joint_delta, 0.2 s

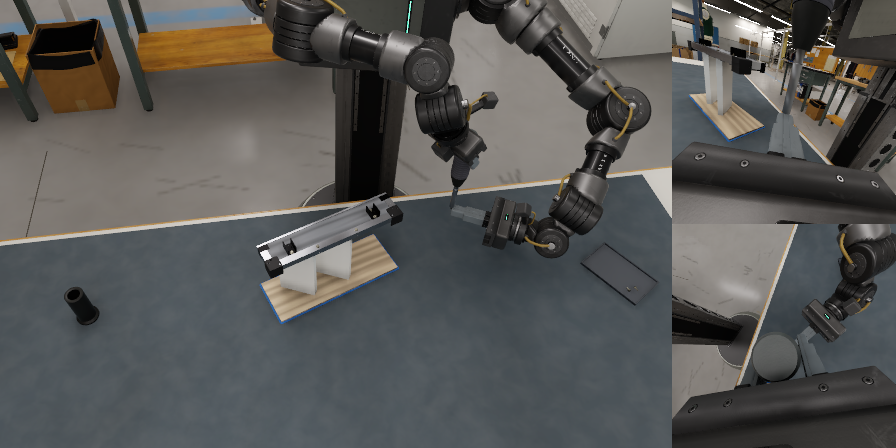R joints 107 -18 -97 62 -62 44 48, 437 211 299, -37 37 -85, 71 71 0, 37. L joints 55 53 -83 82 -38 70 -154, 443 223 133, -26 -96 -1, -96 26 -1, 0. Torso joints 721. Base. Camera 1267 30 1099, -62 -6 -78, -10 99 1

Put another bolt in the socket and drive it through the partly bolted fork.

R499503504505502495501490 L489485488480509508489500 B500500500
